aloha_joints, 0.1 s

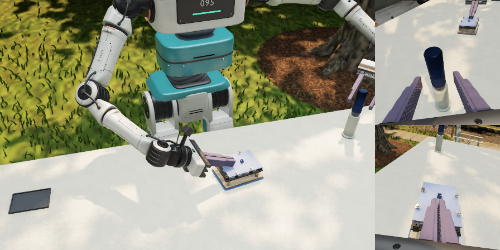R joints 33 35 -52 77 -66 59 -88, 459 -39 64, -2 90 -43, 100 3 1, 2. L joints 27 84 -58 60 -16 75 -115, 414 500 140, 43 -74 -51, -87 -50 0, 64. Torso joints 392. Base. Camera 1190 -456 831, -75 28 -60, 35 94 0
[0.463, 1.461, -1.005, 1.043, -0.276, 1.303, -2.012, 0.50, 0.578, 0.614, -0.899, 1.350, -1.146, 1.031, -1.541, 0.02, 0.392, 0.000, 0.000, 0.000]

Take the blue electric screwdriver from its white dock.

[0.462, 1.440, -1.005, 1.078, -0.288, 1.251, -2.003, 0.50, 0.580, 0.614, -0.908, 1.345, -1.160, 1.030, -1.535, 0.05, 0.392, 0.000, 0.000, 0.000]
